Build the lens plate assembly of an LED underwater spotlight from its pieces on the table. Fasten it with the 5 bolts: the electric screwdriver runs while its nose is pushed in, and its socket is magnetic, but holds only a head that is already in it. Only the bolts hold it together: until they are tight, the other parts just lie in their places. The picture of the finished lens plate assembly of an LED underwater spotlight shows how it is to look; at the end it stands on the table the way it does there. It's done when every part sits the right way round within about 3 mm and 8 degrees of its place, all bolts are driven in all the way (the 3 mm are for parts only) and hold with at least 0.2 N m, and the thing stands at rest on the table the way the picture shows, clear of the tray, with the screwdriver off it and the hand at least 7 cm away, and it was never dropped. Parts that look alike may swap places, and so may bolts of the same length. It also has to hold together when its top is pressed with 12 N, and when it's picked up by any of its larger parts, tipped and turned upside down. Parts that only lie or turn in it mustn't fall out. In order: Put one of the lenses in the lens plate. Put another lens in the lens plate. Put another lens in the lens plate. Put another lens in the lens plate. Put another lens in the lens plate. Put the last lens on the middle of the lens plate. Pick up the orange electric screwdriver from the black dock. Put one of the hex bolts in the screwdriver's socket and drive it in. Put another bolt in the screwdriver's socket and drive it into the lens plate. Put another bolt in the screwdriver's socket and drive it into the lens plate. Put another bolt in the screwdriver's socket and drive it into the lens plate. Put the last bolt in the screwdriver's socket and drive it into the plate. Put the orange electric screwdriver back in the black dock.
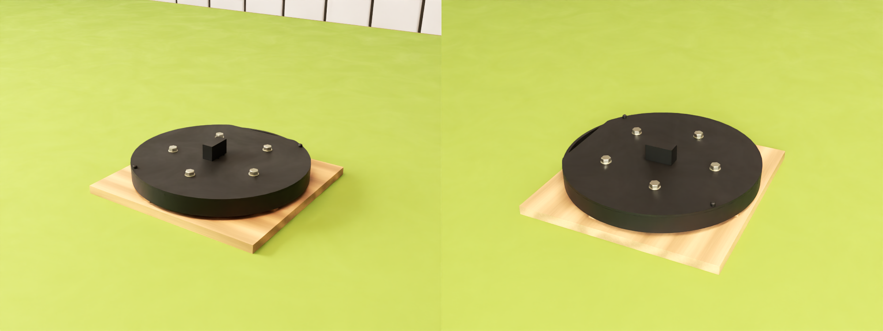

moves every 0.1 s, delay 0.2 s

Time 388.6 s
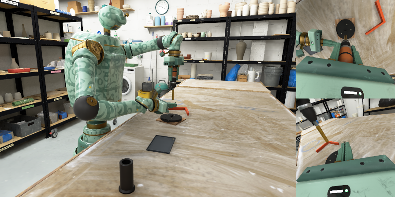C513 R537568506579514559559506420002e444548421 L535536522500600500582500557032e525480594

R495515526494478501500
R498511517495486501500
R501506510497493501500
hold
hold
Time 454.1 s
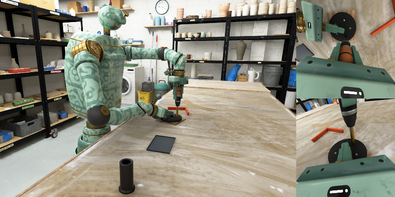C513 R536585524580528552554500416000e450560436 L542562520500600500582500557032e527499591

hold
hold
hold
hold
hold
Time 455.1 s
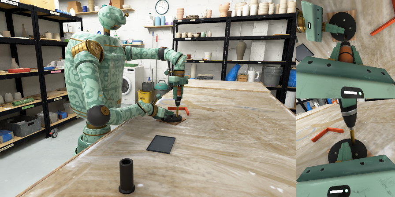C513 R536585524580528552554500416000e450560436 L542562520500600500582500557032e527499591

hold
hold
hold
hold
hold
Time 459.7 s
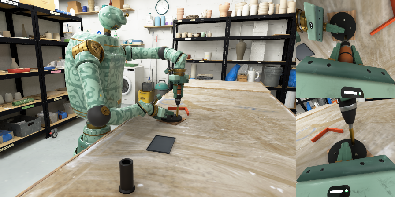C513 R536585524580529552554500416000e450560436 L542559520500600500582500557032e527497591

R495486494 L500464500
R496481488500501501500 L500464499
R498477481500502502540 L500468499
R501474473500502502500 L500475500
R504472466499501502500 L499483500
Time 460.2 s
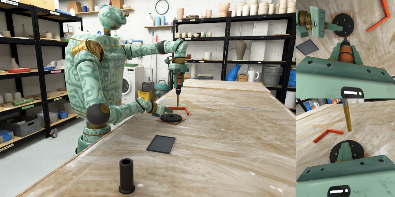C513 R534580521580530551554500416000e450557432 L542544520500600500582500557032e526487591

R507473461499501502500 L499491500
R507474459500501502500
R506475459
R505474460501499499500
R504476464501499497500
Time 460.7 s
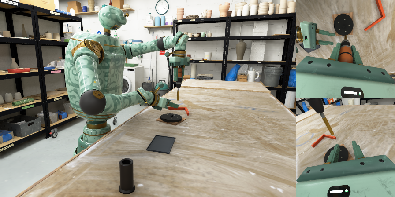C513 R537566502580534549551502414040e450540417 L542536520500600500582500557032e525482591

R502478469500499497500
R500483479500498497500
R499488488
R500494494500499498500
hold
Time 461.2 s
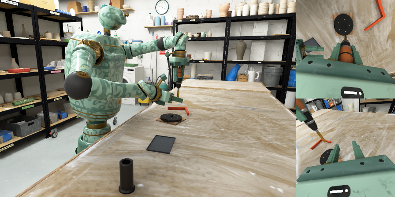C513 R538554485580530551553501415040e442524407 L542536520500600500582500557032e525482591

hold
hold
hold
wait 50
B499496497
B496488491
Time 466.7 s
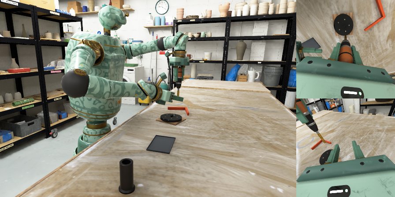C513 R538553483581529552554500416040e441523407 L542536520500600500582500557032e525482591

B493480485
B491473479
B489467475
B486460471
B485457468
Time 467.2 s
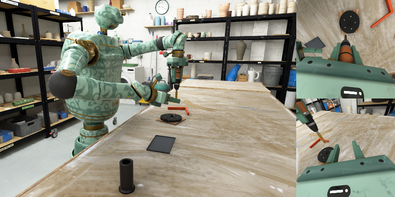C513 R532553471583529548550500414040e432523399 L537536508500600500584500554032e523482579

B484454465
B484454465
B484456467
B485459469
B487463472
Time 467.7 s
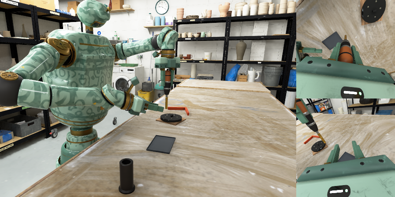C513 R510553437588529538540500408040e402523377 L520536473500600500590500543032e514482546

B490468476
B492476482
B494484488
B497492494
B501492494
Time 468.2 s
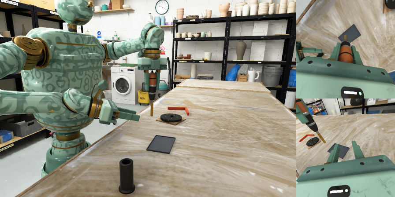C513 R489553412591529530531500405040e376523363 L502536447500600500594500535032e504482520

B505483487
B508470478
B511458468
B513448461
B514443457
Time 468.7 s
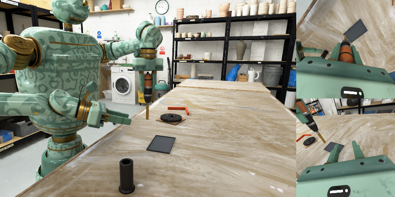C513 R483553400592529525526500404040e367523356 L498536434500600499595501530032e502483506

B514440455
B514442456
B513447460
B511456467
B508468476
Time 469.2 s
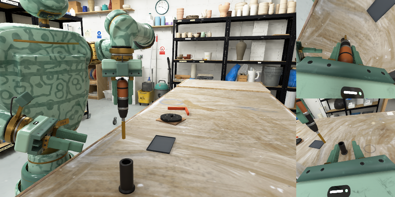C513 R458553356595529511511500401040e337523331 L478536387500600500599500515032e494482459

B504483487
hold
hold
hold
hold
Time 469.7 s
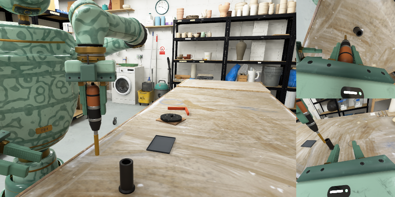C513 R444553337596529504504500400040e322523321 L466536367500600500600500508032e488482436

hold
hold
hold
hold
hold
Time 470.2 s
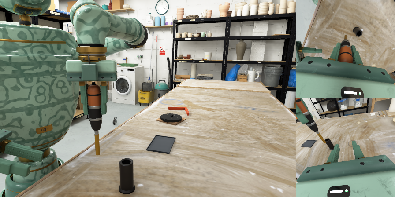C513 R444553337596529504504500400040e322523321 L467536367500600500600500508032e488482437

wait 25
L500498501
L500494501
L501488501500502500500
L504481503500506500500
L508479506499510500500
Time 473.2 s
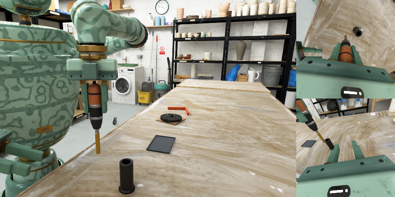C513 R444553337596529504504500400040e322523321 L467535367500600500600500507032e488482437

L516481509499514500500
L523489511500519500500
L526504512500521500500
L527517512500521500500
L522523510501518500500
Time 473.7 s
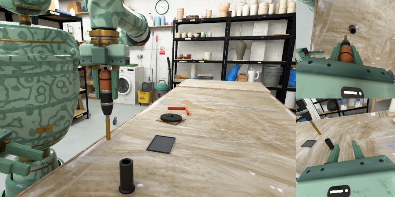C513 R444553337596529504504500400040e322523321 L475527371500600499598500482032e490480441

L516522507501514499500
L509516503500508499500
L504510502500504500500
L501504501
hold
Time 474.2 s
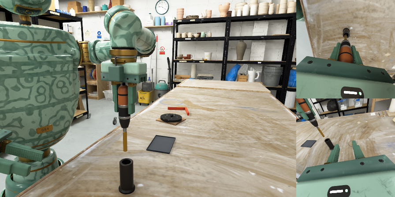C513 R444553337596529504504500400040e322523321 L484538375500600500591500458032e495491446

hold
L499499501
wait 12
L499500500
L500503499
L501507497
L501510496
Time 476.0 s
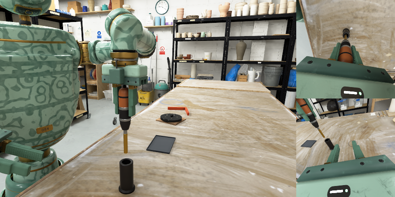C513 R444553337596529504504500400040e322523321 L484539375500600500590500457032e495492446

L500513497
L500514499
L500516501
L500520501
L500524500
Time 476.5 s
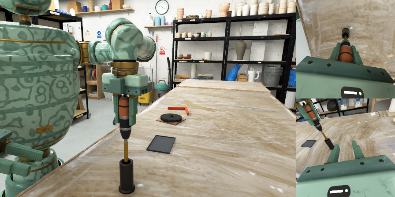C513 R444553337596529504504500400040e322523321 L485546373500600500590500457032e495496445

L499526500
L499524501
L500520501
L500514500
L499509500
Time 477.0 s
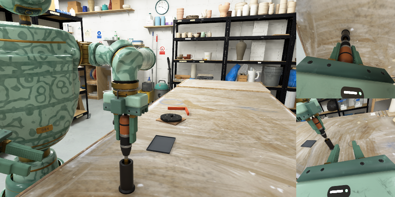C513 R444553337596529504504500400040e322523321 L485559373500600500590501457032e495504445

L499505500
L499502501
hold
L500499501
hold
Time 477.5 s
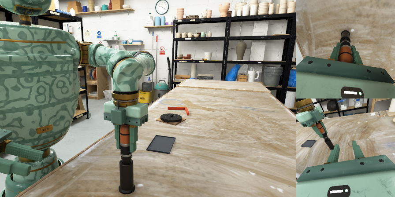C513 R444553337596529504504500400040e322523321 L485564373500600500590500457032e495508445

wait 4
L499500500
L499501500
L499502501
L500501501
L500500500
L500500500500500499528
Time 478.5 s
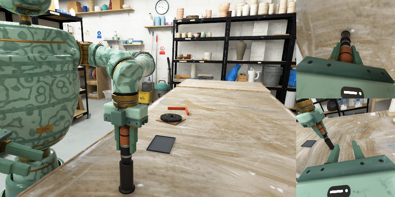C513 R444553337596529504504500400040e322523321 L485565373500600500590501457032e495508445

hold
hold
hold
hold
hold
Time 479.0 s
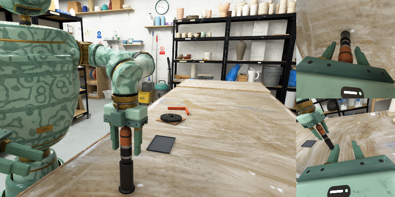C513 R444553337596529504504500400040e322523321 L485565373500600500590500457060e494509445

hold
L500498500
L500494500
L499484500
L499474501
L499467501
L500464501
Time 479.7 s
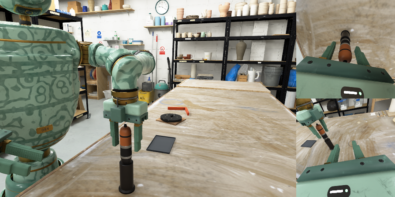C513 R444553337596529504504500400040e322523321 L484561373500600500590500457060e495507445

L500462501
L500465501
L500472500
L499482500
L499491500
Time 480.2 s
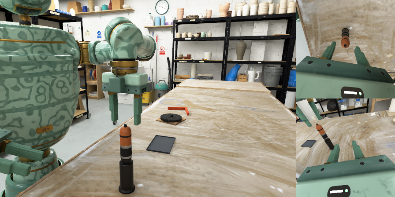C513 R444553337596529504504500400040e322523321 L485543373500600500590500457060e495495445

hold
hold
hold
hold
hold
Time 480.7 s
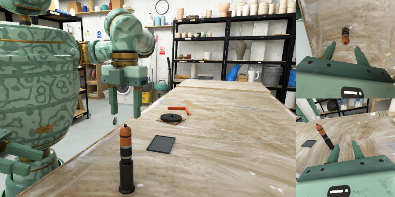C513 R444553337596529504504500400040e322523321 L485539373500600500590500457060e495492444

hold
hold
hold
hold
hold
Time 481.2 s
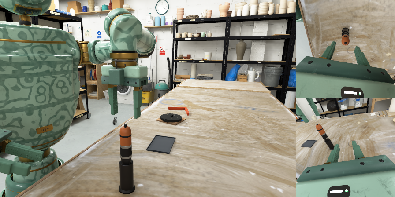C513 R444553337596529504504500400040e322523321 L484539373500600500590500457060e495492444

done
